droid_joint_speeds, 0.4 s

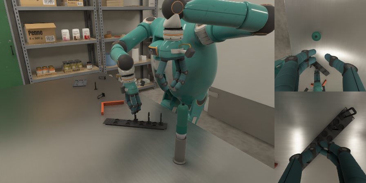R joints 84 3 -66 63 74 -86 -21, 412 160 832, -10 10 -99, -8 99 10, 0, tips 0 -7 144, 12 8 146, -12 6 145. L joints 69 93 -47 100 -80 97 26, 425 433 1041, 0 0 -100, 100 0 0, 22, tips 0 20 145, 12 -19 147, -12 -18 146. Torso joints 474. Base. Camera 835 908 1259, -48 -80 -36, -86 52 -2

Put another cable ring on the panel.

[0.00, -0.03, -0.02, -0.04, -0.03, 0.01, 0.03, 1.00, 0.000, 0.000, 0.000, 0.000, 0.000, 0.000, 0.000, 0.000, 0.000, 0.00, 0.00, 0.00, 0.00, 0.00, 0.00, 0.00, 0.83, 0.000, 0.000, 0.000, 0.000, 0.000, 0.000, 0.000, 0.000, 0.000, 0.000, 0.000, 0.000, 0.000]
